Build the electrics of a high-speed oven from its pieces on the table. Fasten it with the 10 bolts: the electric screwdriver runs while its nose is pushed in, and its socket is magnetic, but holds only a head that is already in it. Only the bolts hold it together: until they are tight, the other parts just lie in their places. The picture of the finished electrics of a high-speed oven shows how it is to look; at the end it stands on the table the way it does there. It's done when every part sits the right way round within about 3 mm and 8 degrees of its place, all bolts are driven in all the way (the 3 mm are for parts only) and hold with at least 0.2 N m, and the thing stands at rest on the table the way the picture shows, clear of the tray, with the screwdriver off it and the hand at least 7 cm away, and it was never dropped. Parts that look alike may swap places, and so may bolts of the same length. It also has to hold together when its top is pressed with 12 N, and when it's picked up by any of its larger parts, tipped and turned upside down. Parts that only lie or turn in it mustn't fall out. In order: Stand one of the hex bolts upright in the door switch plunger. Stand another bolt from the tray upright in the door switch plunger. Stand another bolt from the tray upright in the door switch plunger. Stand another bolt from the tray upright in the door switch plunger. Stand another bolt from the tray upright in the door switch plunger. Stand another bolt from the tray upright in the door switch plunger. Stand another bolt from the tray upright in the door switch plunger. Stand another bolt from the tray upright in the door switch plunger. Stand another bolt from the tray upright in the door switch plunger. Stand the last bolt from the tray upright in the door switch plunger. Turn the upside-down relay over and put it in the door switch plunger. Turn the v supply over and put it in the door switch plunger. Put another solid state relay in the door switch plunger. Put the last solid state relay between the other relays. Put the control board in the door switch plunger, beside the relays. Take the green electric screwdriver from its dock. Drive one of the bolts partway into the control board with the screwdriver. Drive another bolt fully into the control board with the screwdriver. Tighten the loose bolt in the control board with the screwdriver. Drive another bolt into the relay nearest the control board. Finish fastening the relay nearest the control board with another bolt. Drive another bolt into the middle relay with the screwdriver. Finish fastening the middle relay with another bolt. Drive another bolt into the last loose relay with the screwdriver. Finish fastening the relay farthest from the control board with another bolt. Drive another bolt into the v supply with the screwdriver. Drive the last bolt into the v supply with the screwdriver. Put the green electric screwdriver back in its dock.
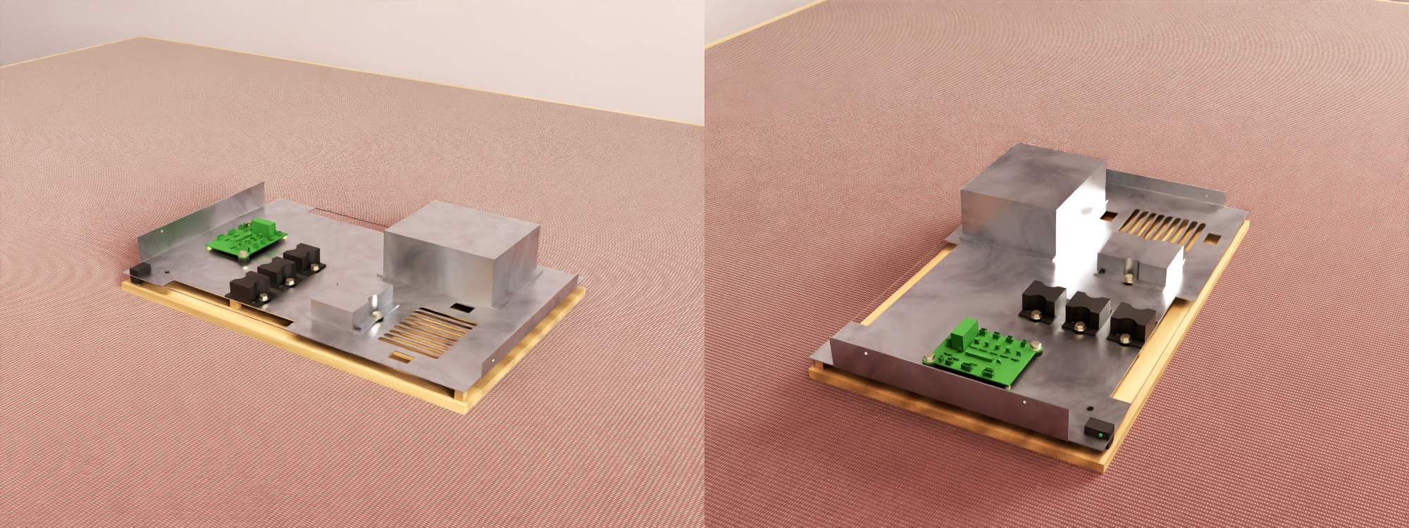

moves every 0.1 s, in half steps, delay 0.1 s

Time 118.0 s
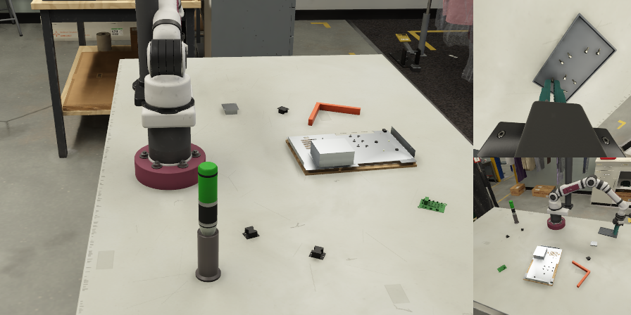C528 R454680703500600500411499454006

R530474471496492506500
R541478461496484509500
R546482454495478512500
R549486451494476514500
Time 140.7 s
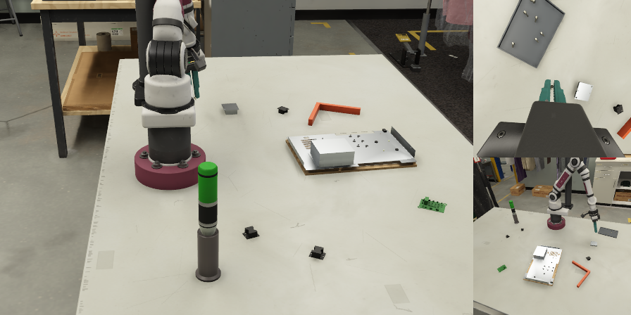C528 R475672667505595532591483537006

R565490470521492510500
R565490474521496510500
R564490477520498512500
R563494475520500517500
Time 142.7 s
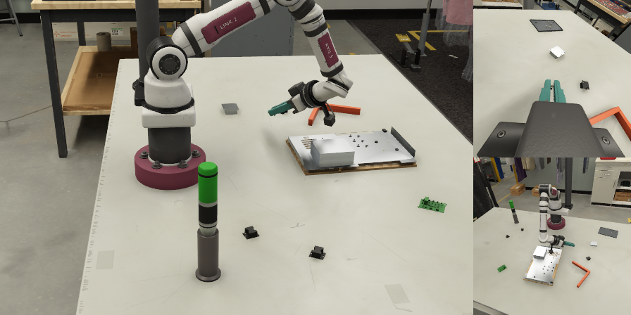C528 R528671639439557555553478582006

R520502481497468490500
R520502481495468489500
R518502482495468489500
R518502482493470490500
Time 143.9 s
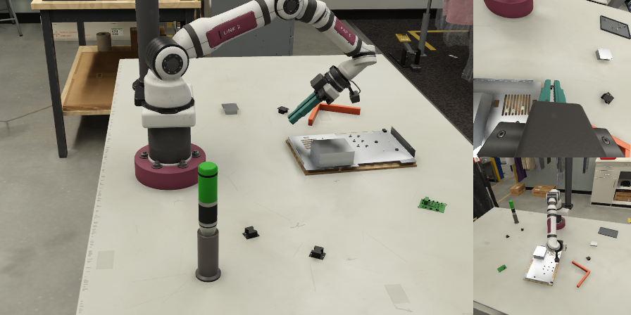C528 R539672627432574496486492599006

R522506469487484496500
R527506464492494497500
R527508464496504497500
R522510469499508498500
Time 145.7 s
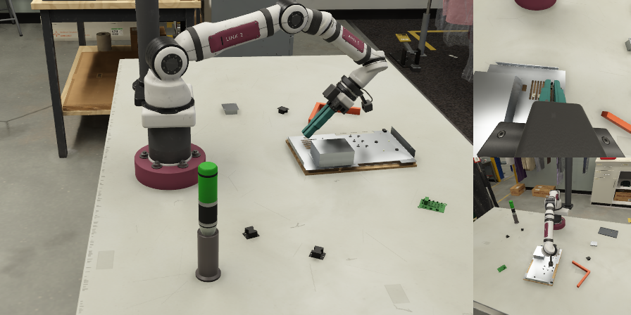C528 R547676616435575487481501598006

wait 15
R500502500
R502504499
R503504501499502503500
R503504501
R503506501501500502500
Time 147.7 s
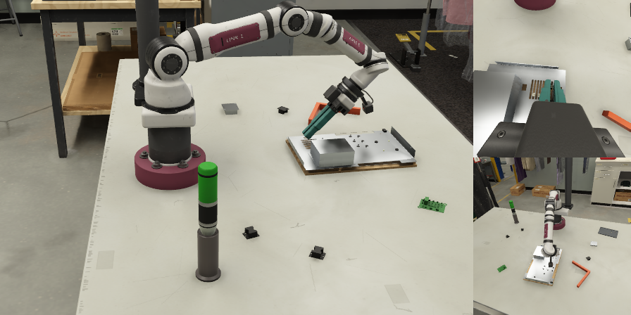C528 R547677616434574487482501598006

hold
hold
hold
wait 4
R501502502
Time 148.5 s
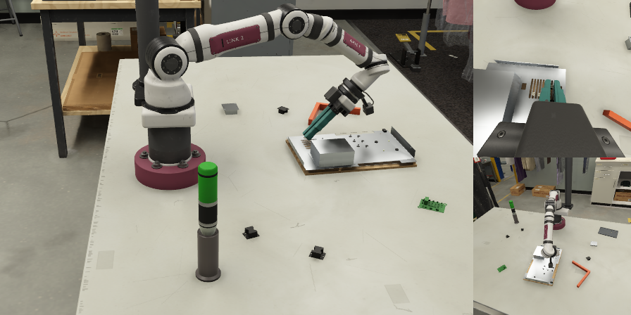C528 R547678616434574488482500598006

R503504501
R503504501
R504506500
R504506500
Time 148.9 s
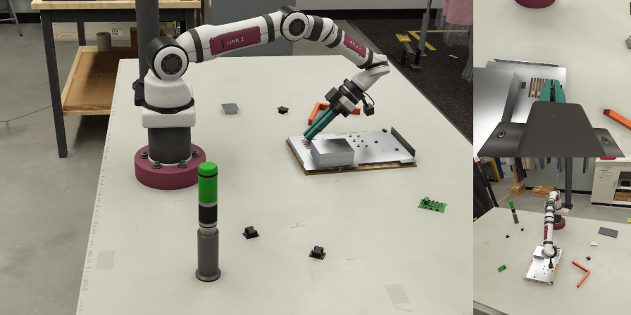C528 R548679616434574487482500598006

R503506501
hold
hold
hold
hold
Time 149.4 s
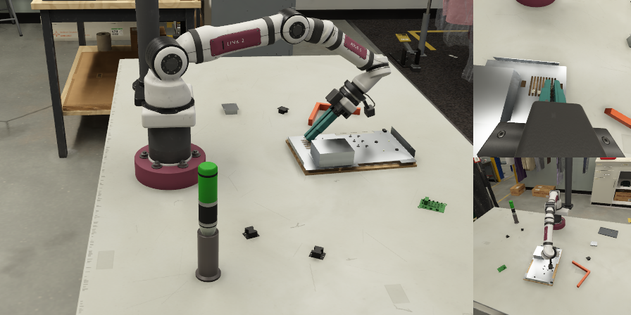C528 R548679616434574487482500598006

hold
hold
R500502500500500500506
hold
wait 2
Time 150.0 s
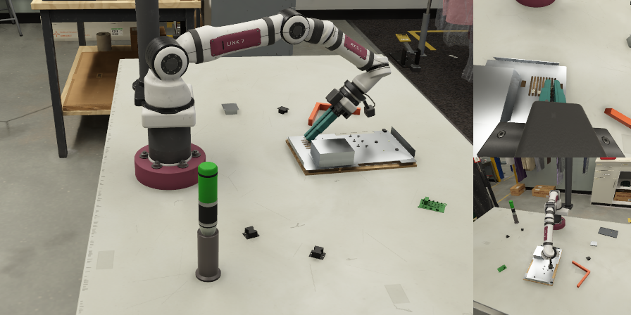C528 R548679616433573487481500598012

hold
hold
hold
hold
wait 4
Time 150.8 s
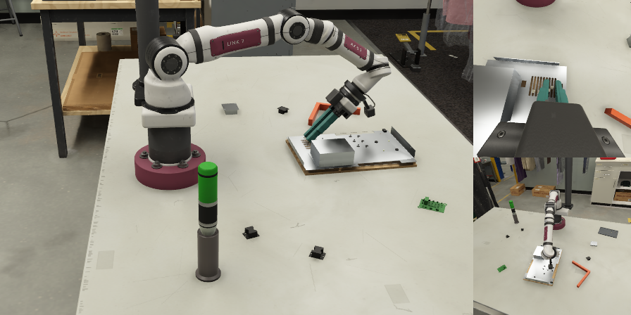C528 R548679616433573487481500598012

hold
hold
hold
hold
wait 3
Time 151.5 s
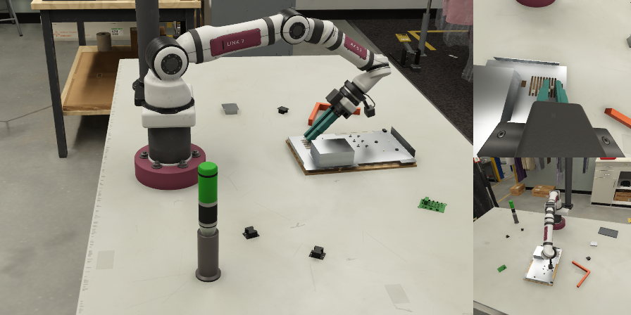C528 R548679616433573487481500598012

hold
hold
hold
hold
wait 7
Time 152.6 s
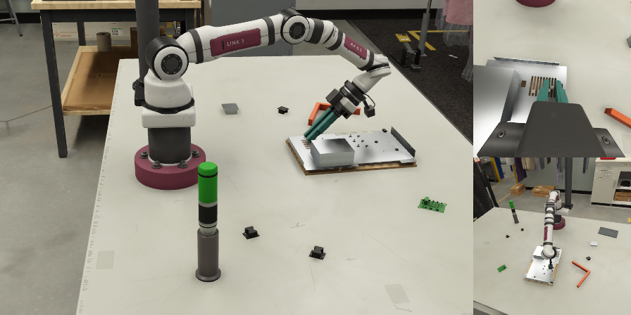C528 R548679616433573487481500598012

hold
hold
hold
hold
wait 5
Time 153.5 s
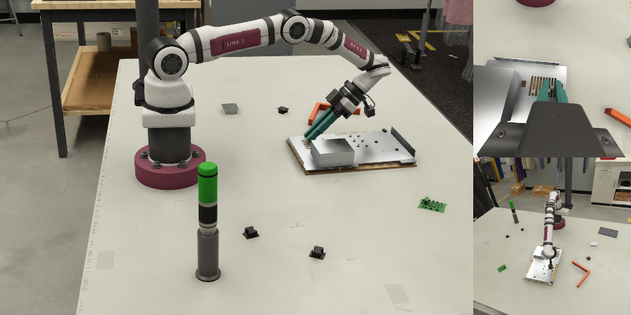C528 R548679616433573487481500598012

hold
R499498503
R497492504
R495480507
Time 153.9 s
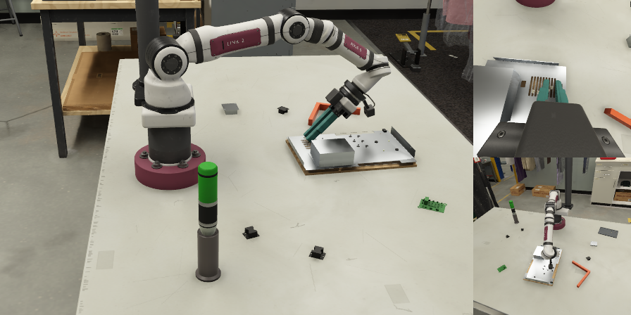C528 R548678617434574487482500598012

R489474514
R481476530499502498500
R469482545498506496500
R456486560498508496500
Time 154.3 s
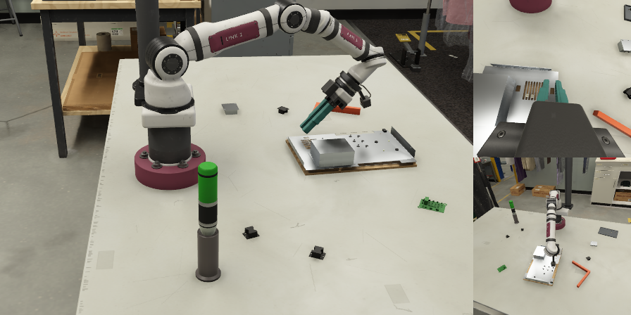C528 R544674623435575488483501599012

R448488571497510495500
R440492577496512493500
R436496577496512493506
R429498573497512495500
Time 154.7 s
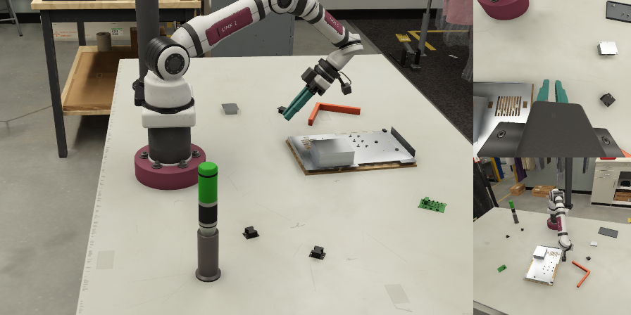C528 R531672639438578491491505599012

R423498570499512494500
R418498564499512494500
R415498558499512494500
R413498555499512494500
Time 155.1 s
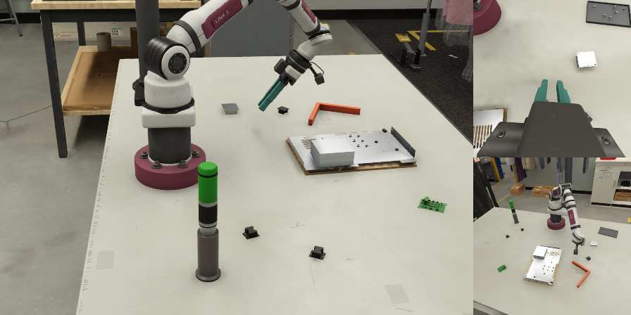C528 R514672653442581494499507600018

R412496551501512493500
R410496548501512493500
R409498546501512493500
R410502548501512493500
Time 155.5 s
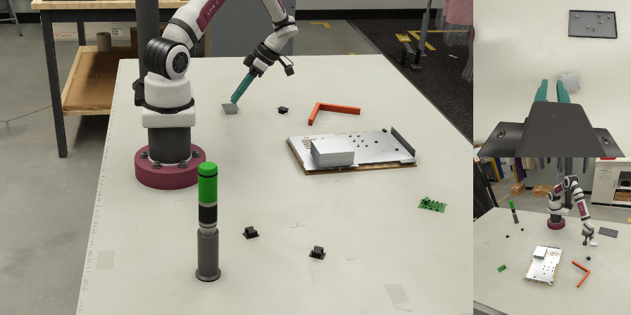C528 R494671663447585499508506599018

R412504548501512493500
R416504551504512494500
R416504551504512494500
R415506554504512494500
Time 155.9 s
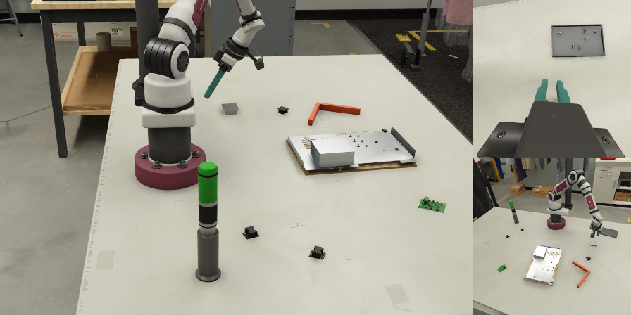C528 R476672674452588504517505598018

R416508556504512494500
R415510558504512494500
R416510560504510494500
R421512562504510496500
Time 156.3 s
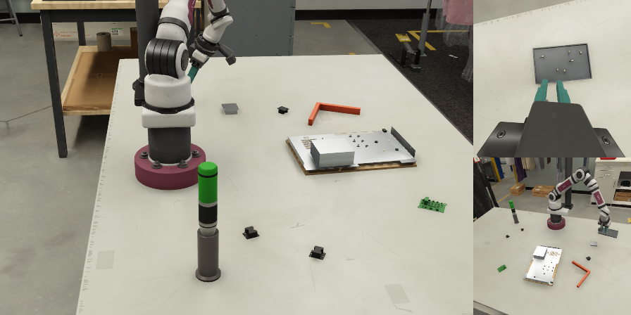C528 R457674686458590509525502597018

R429512558505508497500
R441512547
R454512537
R469514527
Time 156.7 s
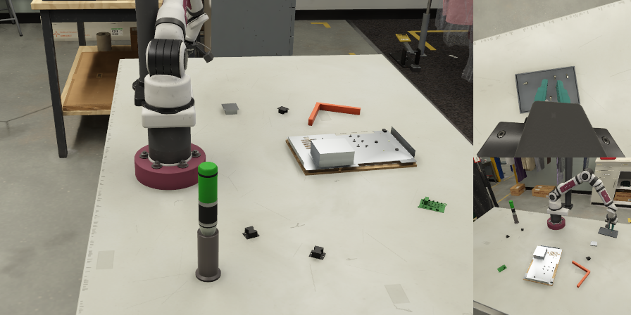C528 R444677696460591511528500596018

R481514516
R491512509
R496508504
hold
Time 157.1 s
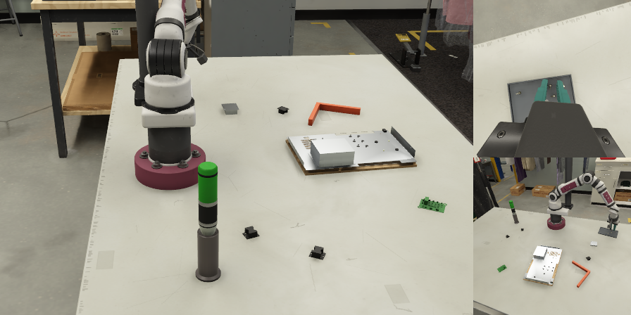C528 R442680699460591512528500596018

R500502500
hold
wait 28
R500500500500502500493
R499502498
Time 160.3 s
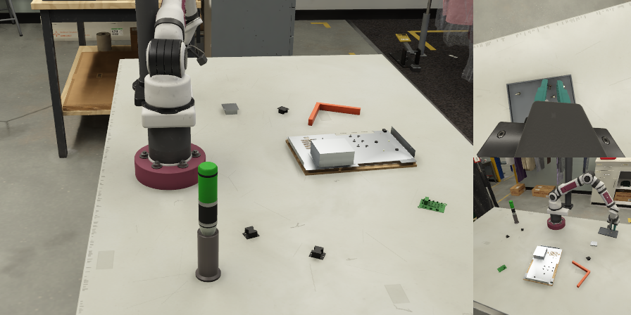C528 R442680699459591512528500596018

R501506497500502500500
R501510497500504500500
R501512497
R499510498
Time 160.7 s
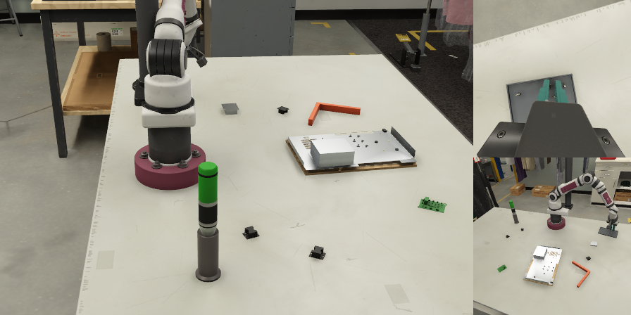C528 R442681698460591513531500595011

R499508498
hold
hold
R500502500500500500496
hold
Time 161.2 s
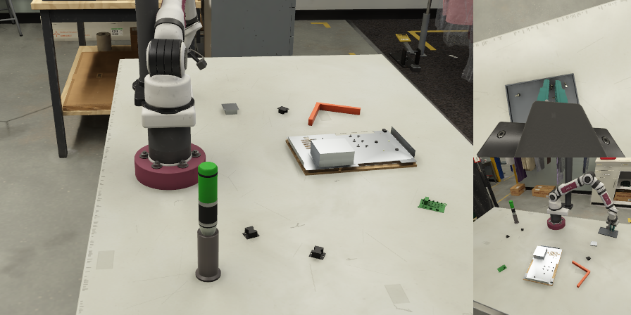C528 R442683698460591513531500595011

R500502500500500500496
R500502500500500500497
hold
hold
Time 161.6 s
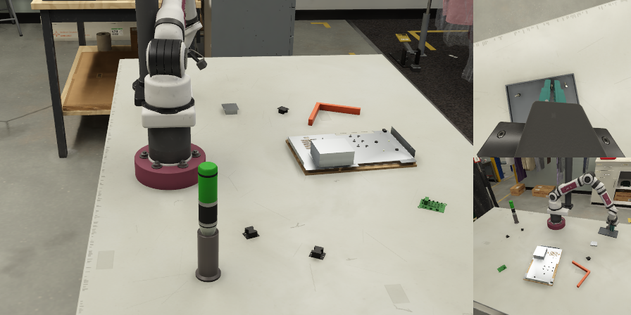C528 R442683698459590513530500595006

hold
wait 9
R501500502
R502494499
R504484498
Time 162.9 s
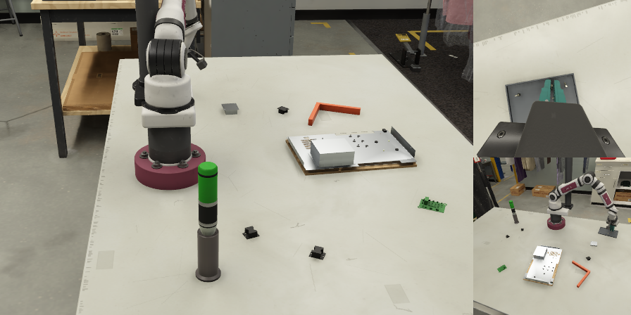C528 R442682698460590513531500595006

R508474494
R521472483
R534474470498496501500
R552478456496492504500
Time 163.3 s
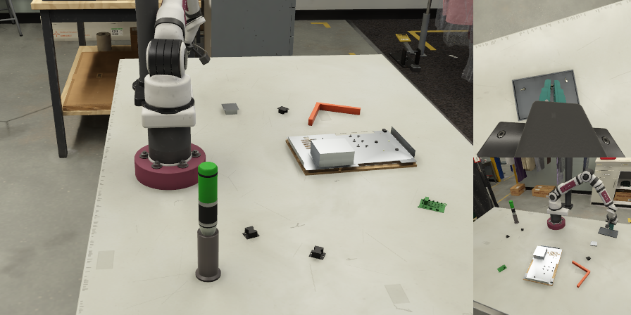C528 R446676694459590513530500595006

R564482445495488507500
R571486437494486510500
R572488435494486510500
R575490436493484508500
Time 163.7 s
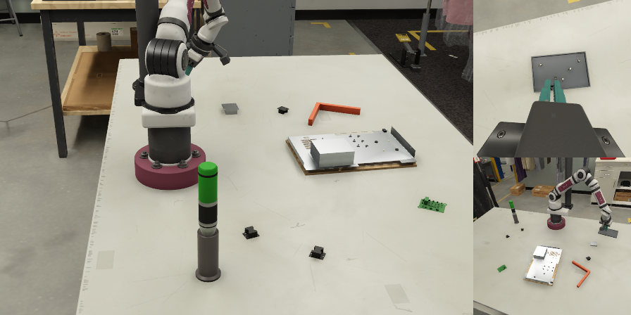C528 R461673681452588506521504598006

R578492436495484507500
R580494440496484509500
R580496442496484511500
R584496444496484509500
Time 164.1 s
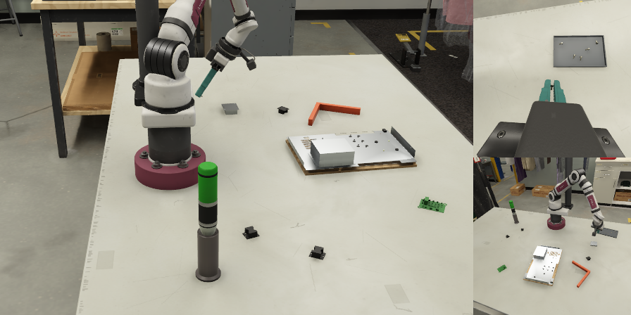C528 R478671668446584499509508599006

R587498445496484509500
R588498447496484511500
R586498448498484510500
R585500451500484509500
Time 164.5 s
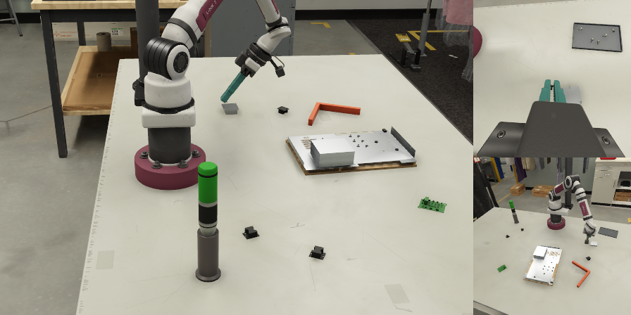C528 R497671657440579491497509600006

R585500451500486509500
R586502448498484510500
R586504444500484509500
R584502440502484508500
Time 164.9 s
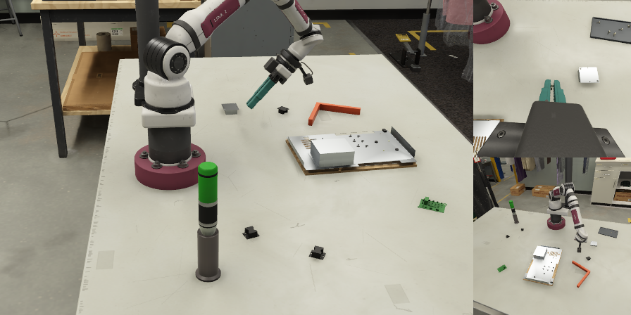C528 R515671646435575485486508599006

R580502437502484508500
R575502431502484508500
R571504424503484510500
R565506420503486510500
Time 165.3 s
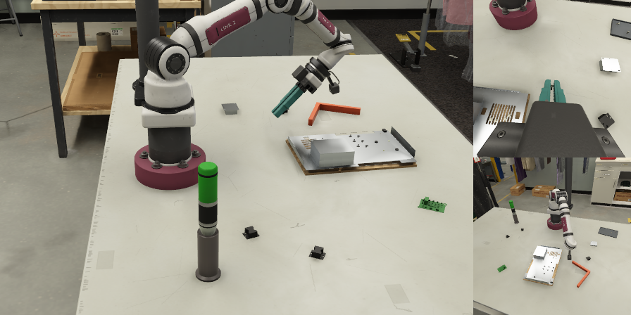C528 R531671631432570479475504597006

R561506416504486507500
R555506419503486505500
R549506424502488504500
R540508433
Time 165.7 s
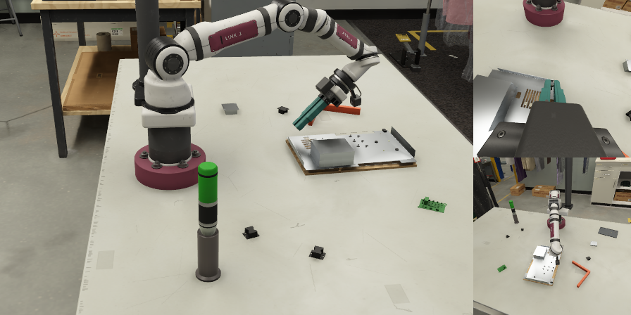C528 R543672614430567475466500594006

R530512445
R521516462498498501500
R515516477
R509514487
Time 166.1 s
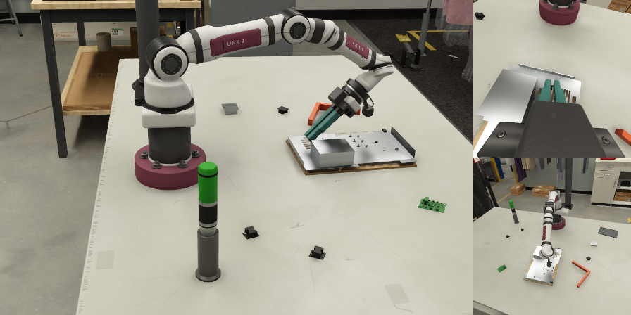C528 R548675605430567474465500594006

R505512493
hold
hold
hold
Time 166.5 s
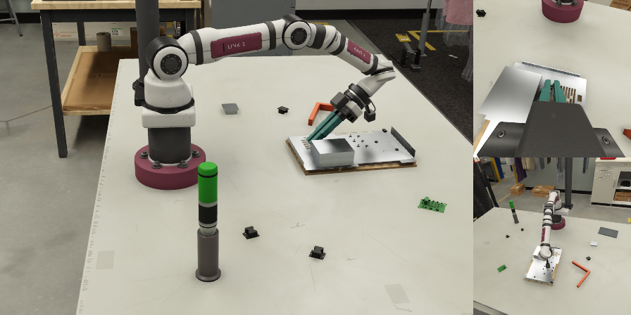C528 R549676604431567474465500594006

R500500500
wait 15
R503502501
R505504502
R505506502
R505508502
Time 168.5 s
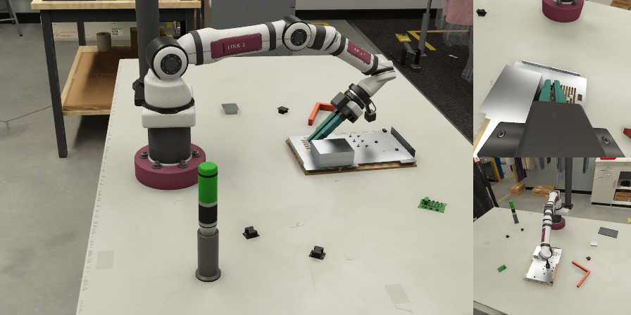C528 R550677604431567474465500594006

R508506503
R505504502
R503504501
hold
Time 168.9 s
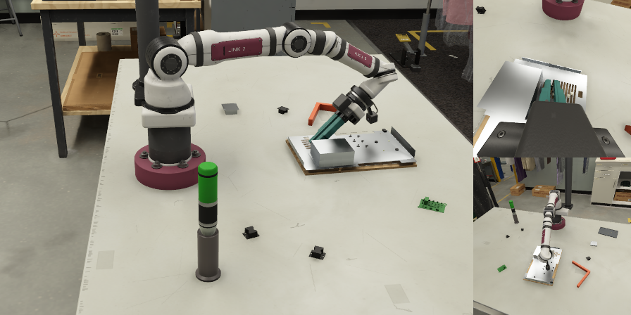C528 R551678605430567474465500594006

hold
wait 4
R501500502
R501502502
R503504501
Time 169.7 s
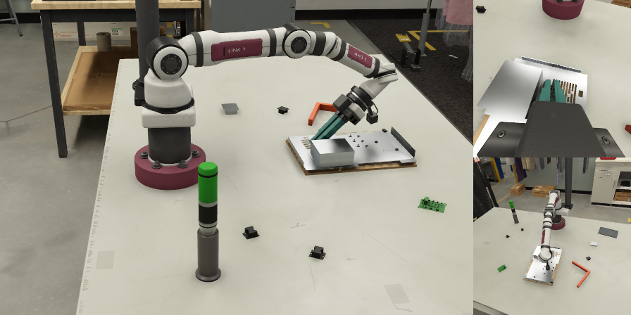C528 R551678605431567474465500594006

R505506502
R505504502
R503502501
R503502501
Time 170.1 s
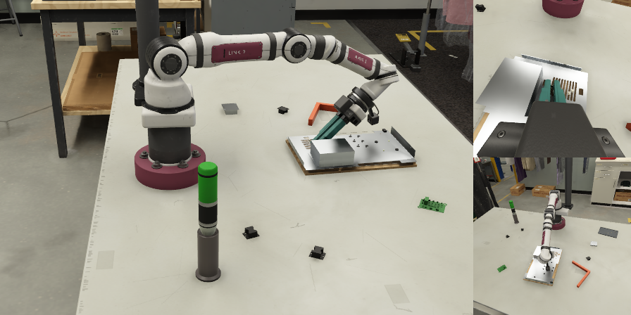C528 R552679605431567474465500594006

hold
R500502500502500499500
hold
hold
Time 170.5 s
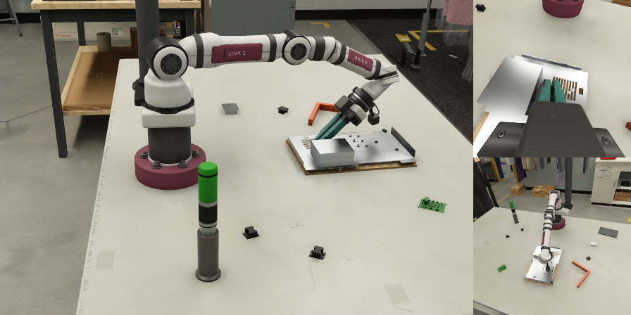C528 R552679605431567474465500594006

hold
hold
R500502500500500500506
hold
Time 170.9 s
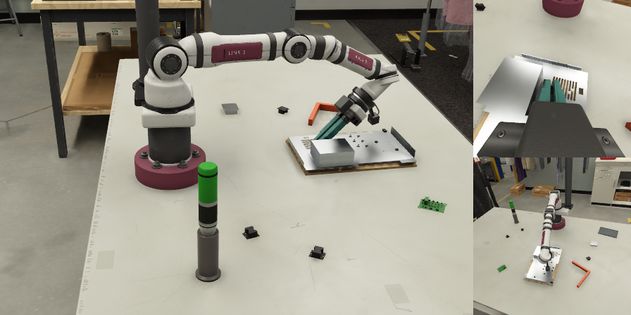C528 R552679605431567474465500594006

hold
hold
hold
hold
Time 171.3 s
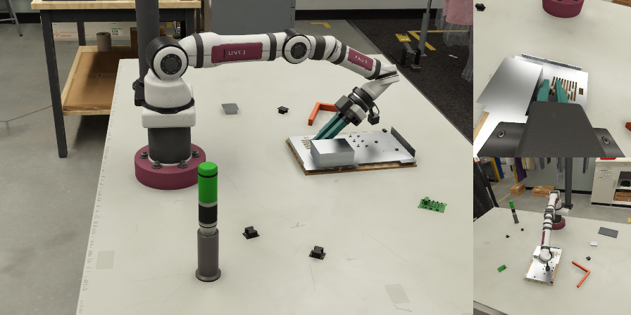C528 R552679605431567474465500594012

hold
hold
hold
hold
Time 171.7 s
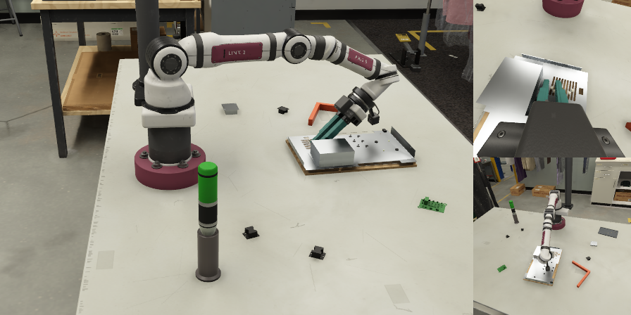C528 R552679605431567474465500594012

hold
hold
hold
hold
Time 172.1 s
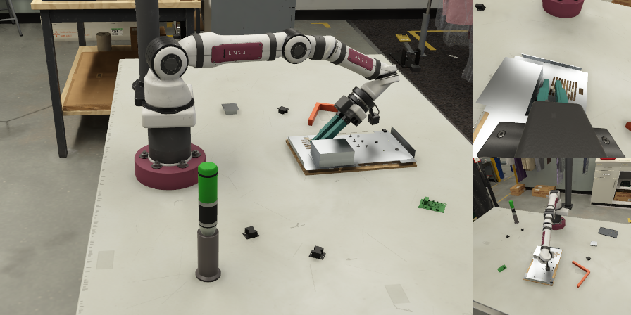C528 R552679605431567474465500594012

hold
hold
hold
hold
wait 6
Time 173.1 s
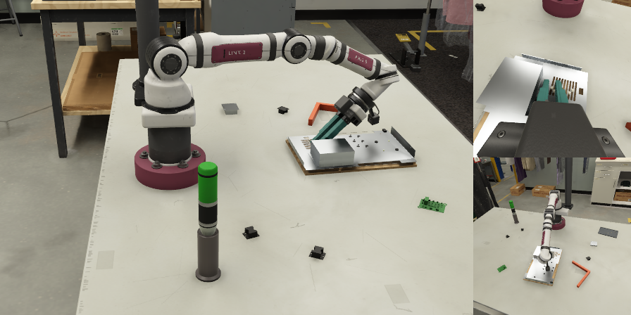C528 R552679605431567474465500594012

hold
hold
hold
hold
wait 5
